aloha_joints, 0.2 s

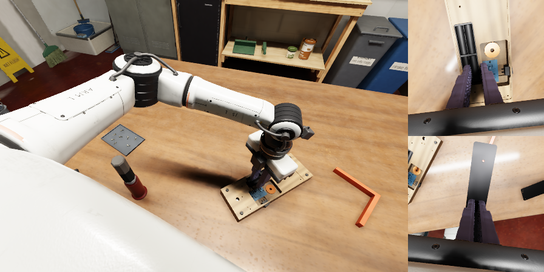R joints 91 59 -70 114 -81 108 64, 399 -268 264, 0 0 -100, -13 -99 0, 7. L joints 79 13 -98 88 -101 79 42, 441 9 38, 1 -1 -100, -56 -83 0, 19. Torso joints 352. Base. Head 28 50. Camera 138 36 556, 57 30 -77, 47 -88 0
[1.380, 0.234, -1.711, 1.539, -1.763, 1.372, 0.739, 0.15, 1.585, 1.022, -1.230, 1.987, -1.413, 1.887, 1.121, 0.05, 0.352, 0.000, 0.000, 0.000, 0.491, 0.874]

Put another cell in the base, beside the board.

[1.385, 0.235, -1.710, 1.543, -1.764, 1.376, 0.742, 0.22, 1.585, 1.022, -1.229, 1.986, -1.413, 1.887, 1.121, 0.00, 0.352, 0.000, 0.000, 0.000, 0.490, 0.874]
